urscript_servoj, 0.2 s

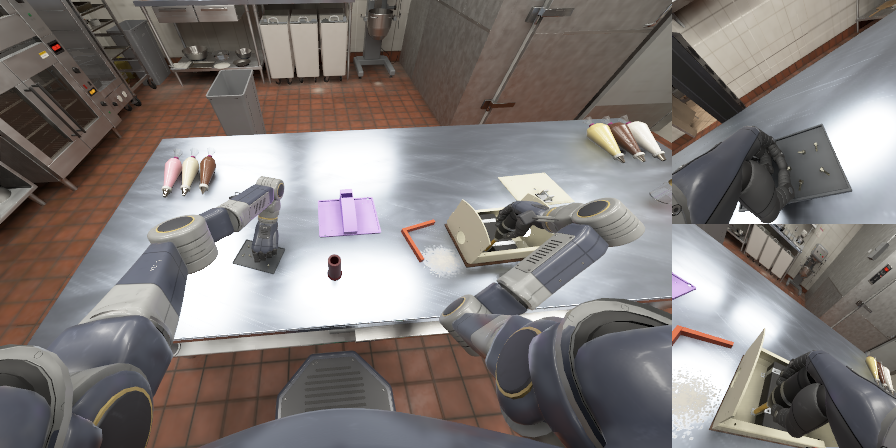R joints 39 31 18 93 19 -94 -41, 436 -513 151, 5 0 -100, 98 -17 5, 26, tips 15 28 123, 23 67 125, 6 71 125, -10 43 56, -21 42 51. L joints 7 64 -89 23 78 -106 -163, 494 217 -3, 0 18 -98, 100 -9 -2, 0, tips 18 -38 105, 20 -51 107, 6 -43 67, -10 -41 59, -21 -40 53. Torso joints 581. Base. Camera 107 -8 673, 59 -4 -80, -7 -100 0
servoj([0.6751, 0.5488, 0.3219, 1.6215, 0.3302, -1.6442, -0.7154]) # right
rq_move(186) # right
set_thumb([0.015, 0.028, 0.123]) # right
set_index([0.023, 0.067, 0.125]) # right
set_middle([0.006, 0.071, 0.125]) # right
set_ring([-0.010, 0.043, 0.056]) # right
set_little([-0.021, 0.042, 0.051]) # right
servoj([0.1147, 1.1228, -1.5477, 0.3980, 1.3615, -1.8532, -2.8534]) # left
rq_move(255) # left
set_thumb([0.018, -0.038, 0.105]) # left
set_index([0.020, -0.051, 0.107]) # left
set_middle([0.006, -0.043, 0.067]) # left
set_ring([-0.010, -0.041, 0.059]) # left
set_little([-0.021, -0.040, 0.053]) # left
set_torso([0.581])
set_base([0.000, 0.000, 0.0000])

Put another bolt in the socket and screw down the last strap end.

servoj([0.6746, 0.5505, 0.3209, 1.6236, 0.3291, -1.6465, -0.7135]) # right
rq_move(226) # right
set_thumb([0.017, 0.057, 0.112]) # right
set_index([0.021, 0.055, 0.122]) # right
set_middle([0.005, 0.053, 0.118]) # right
set_ring([-0.011, 0.043, 0.056]) # right
set_little([-0.021, 0.041, 0.051]) # right
servoj([0.1106, 1.1188, -1.5481, 0.3864, 1.3612, -1.8466, -2.8601]) # left
rq_move(254) # left
set_thumb([0.018, -0.041, 0.105]) # left
set_index([0.020, -0.048, 0.106]) # left
set_middle([0.006, -0.044, 0.064]) # left
set_ring([-0.010, -0.042, 0.058]) # left
